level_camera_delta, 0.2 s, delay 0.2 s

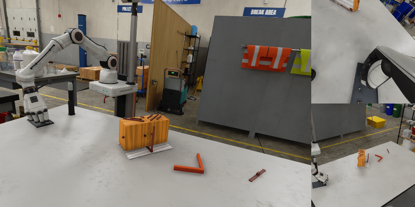R -628 496 1009, 6 96 28, 60 18 -78, 0, tips 24 58 155, 26 75 157, 10 62 97, -14 59 86, -30 57 78. Base. Camera 503, 3 30 95, 100 -10 0

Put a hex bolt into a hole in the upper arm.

R493499495500500500500t500501499i500498499m500500500r500500500l500500500 B500500500
